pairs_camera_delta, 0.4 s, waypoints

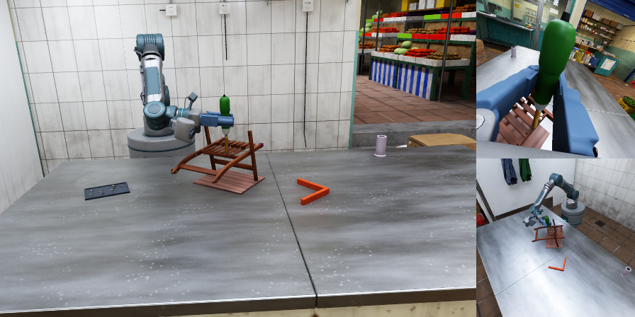R -26 -123 1267, 100 8 -3, -5 33 -94, 25. Base. Camera 534, -3 -95 -32

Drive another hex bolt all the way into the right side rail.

position x=+0 y=+3 z=+1 rotation rx=-0.1 ry=-0.6 rz=+0.6 grip=-25 | base forward=+0 left=+0 turn_left=+0.0
